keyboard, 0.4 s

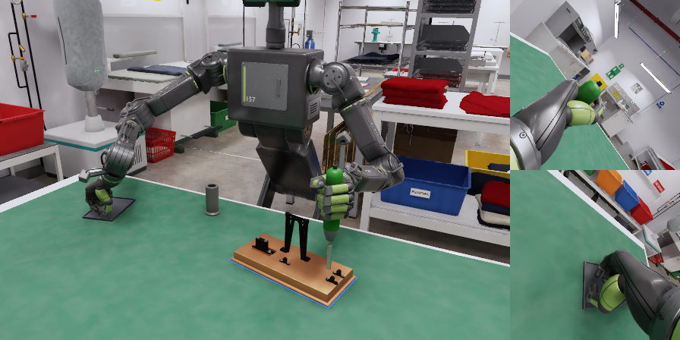R -451 553 1069, 0 100 0, -82 0 57, 3, tips 17 34 106, 18 60 108, 6 43 74, -10 41 66, -22 40 59. L 106 318 703, -85 -7 -52, -52 13 84, 0, tips 35 -63 103, 20 -36 70, 5 -35 69, -9 -31 65, -22 -30 63. Base. Camera 562, 0 36 93, 100 -1 0

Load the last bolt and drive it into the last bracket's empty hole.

R> d5 r14 w8
